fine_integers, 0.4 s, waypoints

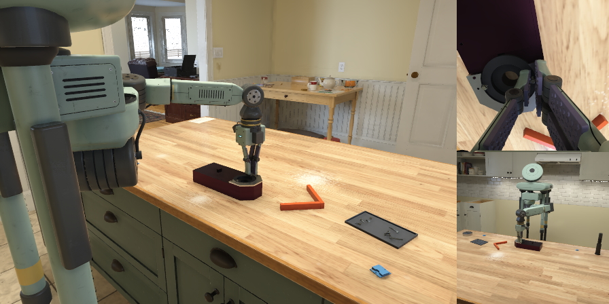R 757 95 835, 0 0 -100, 98 -21 0, 5. Base. Camera -4 -515 1222, 69 65 -32, 68 -73 -1
75668,9531,83466,24402,19759,15,511,0,0,0

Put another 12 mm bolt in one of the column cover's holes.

75668,9531,83369,24402,19760,15,1703,0,7,1
